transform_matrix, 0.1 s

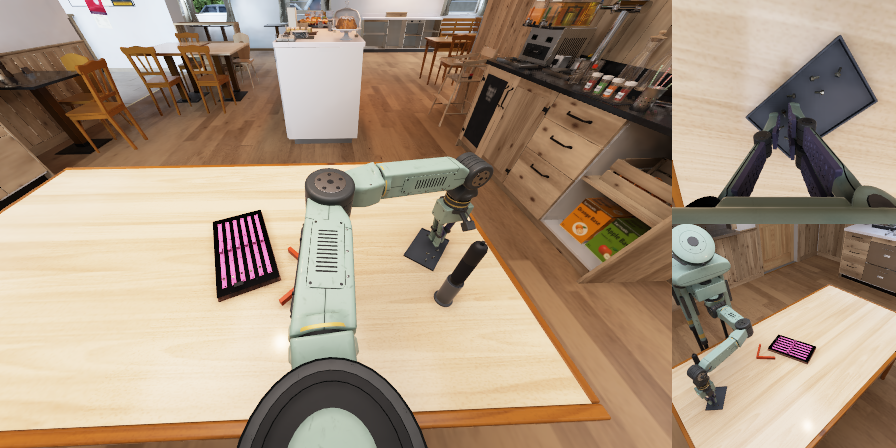R 699 -345 32, 0 0 -100, -17 98 0, 10. Base. Head -2 45. Camera 237 -3 571, 71 -2 -71, -4 -100 0
matrix: -0.985 -0.174 0.001 0.699 -0.174 0.985 0.000 -0.345 -0.001 0.000 -1.000 0.032; gripper: 0.010
base: 0.000 0.000 0.000
head: -0.035 0.787

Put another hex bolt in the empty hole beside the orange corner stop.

matrix: -0.982 -0.188 0.001 0.698 -0.188 0.982 0.000 -0.345 -0.001 0.000 -1.000 0.027
